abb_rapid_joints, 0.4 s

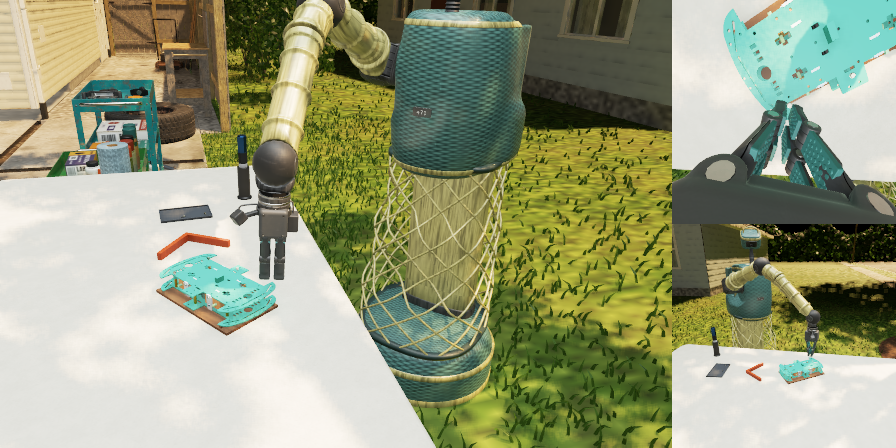R joints 114 -9 17 64 -19 -50 -102, 923 19 84, 3 -4 -100, -78 -63 0, 6. Torso joints 630. Base. Camera 1633 642 599, -77 -50 -40, -56 83 3
MoveAbsJ [113.7,-9.0,16.9,64.1,-19.0,-50.1,-101.7], vmax, fine, tool0;
g_MoveTo 6.3;
Set_torso [629.8];
Set_base [0.0,0.0,0.0];

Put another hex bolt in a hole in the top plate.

MoveAbsJ [112.3,-8.8,16.7,63.1,-19.4,-49.8,-102.4], vmax, fine, tool0;
g_MoveTo 0.0;
